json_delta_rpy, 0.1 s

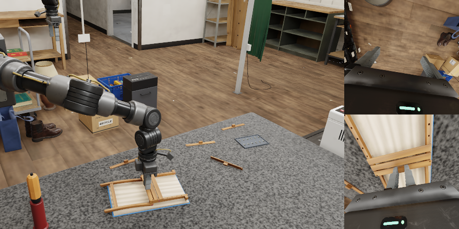R 478 -615 47, 0 0 -100, -29 -96 0, 17. L 466 458 382, 0 0 -100, 0 100 0, 110. Base. Camera -15 -1454 829, 52 73 -44, 83 -55 5

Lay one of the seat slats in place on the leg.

{"right": {"grip": 0.00}}
